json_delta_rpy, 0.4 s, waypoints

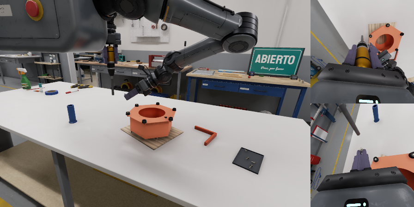R 271 -123 987, -18 81 -56, 98 7 -21, 3. L 265 -46 1156, 0 0 -100, 70 -71 0, 35. Base. Camera -433 -428 1221, 92 21 -33, 23 -97 2

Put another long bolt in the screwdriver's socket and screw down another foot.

{"right": {"position": {"x": 2.9, "y": 57.3, "z": -20.0}, "rotation": {"roll": 4.7, "pitch": -11.5, "yaw": 7.8}, "grip": 0.00}, "left": {"position": {"x": 0.4, "y": 0.4, "z": 1.2}, "grip": 0.00}}
